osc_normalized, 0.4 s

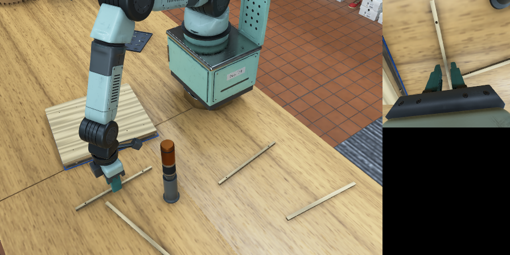R 484 183 28, 0 0 -100, -2 100 0, 24. Camera 645 818 912, -39 -57 -73, -82 57 -1

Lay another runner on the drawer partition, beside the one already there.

[0.000, 0.000, -0.057, 0.000, 0.000, 0.000, 0.48]
